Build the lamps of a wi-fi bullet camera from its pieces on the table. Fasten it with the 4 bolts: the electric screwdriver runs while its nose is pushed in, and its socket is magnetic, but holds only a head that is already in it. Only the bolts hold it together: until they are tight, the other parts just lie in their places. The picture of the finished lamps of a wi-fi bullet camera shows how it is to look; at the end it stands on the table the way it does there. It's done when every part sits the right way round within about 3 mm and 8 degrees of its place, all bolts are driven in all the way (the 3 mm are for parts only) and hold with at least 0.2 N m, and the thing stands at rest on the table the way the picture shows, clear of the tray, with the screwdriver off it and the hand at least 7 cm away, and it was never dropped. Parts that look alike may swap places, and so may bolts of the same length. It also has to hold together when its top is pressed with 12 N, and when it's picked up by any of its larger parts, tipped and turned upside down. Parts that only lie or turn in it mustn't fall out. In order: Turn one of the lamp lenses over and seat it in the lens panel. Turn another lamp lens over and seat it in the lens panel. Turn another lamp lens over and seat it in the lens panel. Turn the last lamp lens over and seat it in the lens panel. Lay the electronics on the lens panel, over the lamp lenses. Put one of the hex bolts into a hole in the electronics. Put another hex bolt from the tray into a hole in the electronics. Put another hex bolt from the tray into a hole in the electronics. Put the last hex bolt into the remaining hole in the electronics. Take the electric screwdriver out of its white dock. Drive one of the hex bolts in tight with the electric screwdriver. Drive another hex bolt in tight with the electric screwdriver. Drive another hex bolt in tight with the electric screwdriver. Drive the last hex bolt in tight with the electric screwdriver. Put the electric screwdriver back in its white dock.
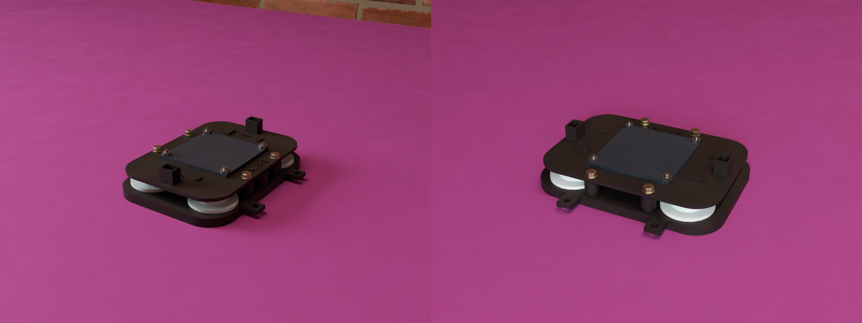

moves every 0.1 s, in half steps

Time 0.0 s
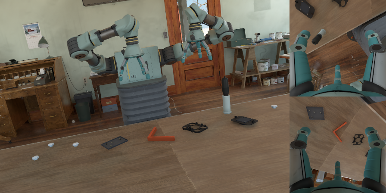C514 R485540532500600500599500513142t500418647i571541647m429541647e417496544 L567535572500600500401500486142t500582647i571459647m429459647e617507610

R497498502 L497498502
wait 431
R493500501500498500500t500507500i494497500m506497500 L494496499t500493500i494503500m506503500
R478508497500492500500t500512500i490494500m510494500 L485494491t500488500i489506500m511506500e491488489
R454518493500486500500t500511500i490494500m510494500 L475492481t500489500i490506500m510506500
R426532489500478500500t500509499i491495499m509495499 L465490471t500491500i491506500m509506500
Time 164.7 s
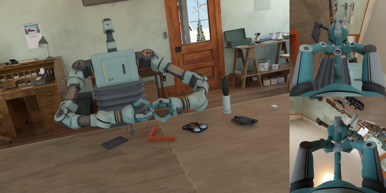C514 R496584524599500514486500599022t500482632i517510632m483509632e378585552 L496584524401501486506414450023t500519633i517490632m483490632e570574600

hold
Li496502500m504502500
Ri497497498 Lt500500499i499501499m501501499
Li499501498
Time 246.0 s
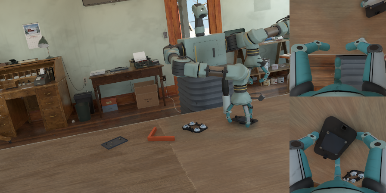C514 R604613524500600499414499449100t500440647i550528646m451528646e541540553 L638578562501600501421501439044t500530633i526485632m474485632e702512588

R475434504
R451424505
R421424509502496499500e420458499
R401430514
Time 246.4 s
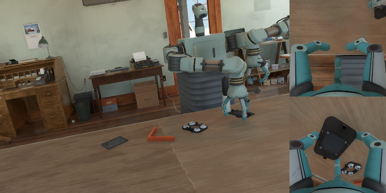C514 R599603524500600499414499448100t500440647i550528646m451528646e534533552 L638578562501600500421501439044t500530633i526485632m474485632e702512588

R387440515502494499500
R383446516502494499500
R380458515
R380474518503494500500
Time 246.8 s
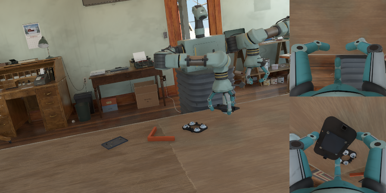C514 R581595526501600499416500446100t500440647i550528646m451528646e517528555 L638578562501600500421501439044t500530633i526485632m474485632e702513589

R380488518
R380504518501494502500
R380516518500494500500
R381526517500494500500
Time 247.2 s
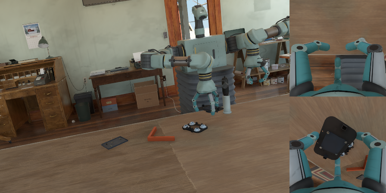C514 R563595529501600500418501443100t500440647i550528646m451528646e500527561 L638578562501600500421501439044t500530633i526485632m474485632e702513589

R381532517502494499500
R387536515
R399538513501496502500
R416540512501496502500
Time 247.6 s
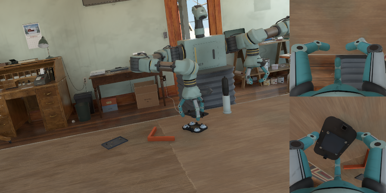C514 R547599530502600500419501441100t500440647i550528646m451528646e486529569 L637578562501600501421501439044t500530633i526485632m474485632e702513589

R443542509
R467540506
R485528504
hold
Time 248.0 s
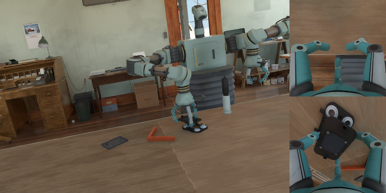C514 R538607532501600501420501440100t500440647i550528646m451528646e482532572 L637578562501600501421501439044t500530633i526485632m474485632e702513589

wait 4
R501498502
hold
hold
R501496502499500498500
hold
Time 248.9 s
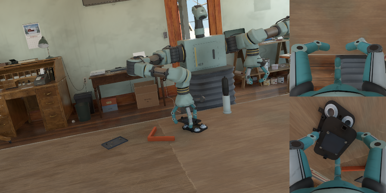C514 R537608532501600501420501440100t500440647i550528646m451528646e481533572 L637578562501600501421501439044t500530633i526485632m474485632e702513589

hold
hold
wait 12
R502498503t500503500m501498500
R512500499t500502500
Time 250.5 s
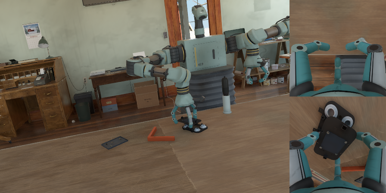C514 R537607532502600500420501440100t500440647i550528646m451527646e481533572 L637578562501600501421501439044t500530633i526485632m474485632e702513589

R523504494i499499500m501499500
R534506491t500501500
R535506490t500501500i501500500m500501500
R528510493i500500501
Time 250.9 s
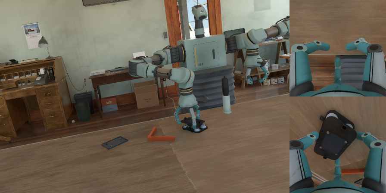C514 R542609530501600501420502440101t500439646i551529646m451528646e484534570 L637578562501600501421501439044t500530633i526485632m474485632e702513589

R518512496t500501500i499500500
Ri499499500m500499500
hold
hold
